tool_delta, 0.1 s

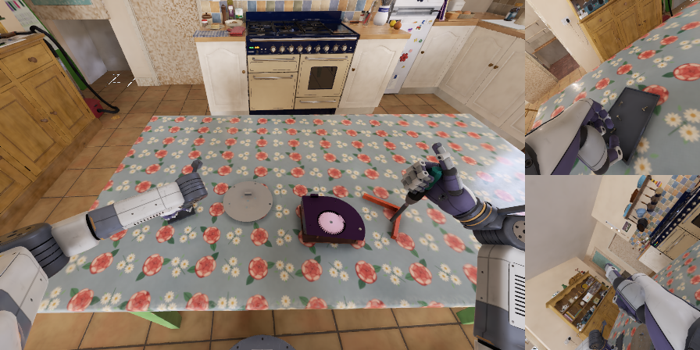R 316 320 295, -98 -18 -3, 0 -19 98, 0, tips 67 94 79, 21 43 76, 5 40 73, -11 37 69, -28 40 69. L -292 612 403, 2 99 17, 100 0 -9, 5, tips 18 -33 107, 18 -61 108, 6 -44 74, -10 -40 66, -21 -39 60. Base. Camera 1392, 0 73 68, 100 0 0

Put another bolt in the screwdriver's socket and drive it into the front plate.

R500500500500499500500t497501501i500500497m500501494r500501495l500501498 L495492505501500496500t500499499i500500500m500500500r500500500l500500500 B500500500
